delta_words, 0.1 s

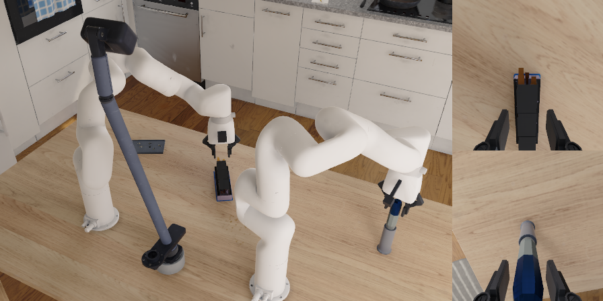R 533 1038 1107, 0 100 0, -75 0 66, 48. L -20 1114 1494, 1 100 0, 100 -1 9, 48. Camera 1240, 0 60 80, 100 0 0

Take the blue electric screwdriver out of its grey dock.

R down 4 tipaway 0 close 40 L right 1 up 2 tipaway 0
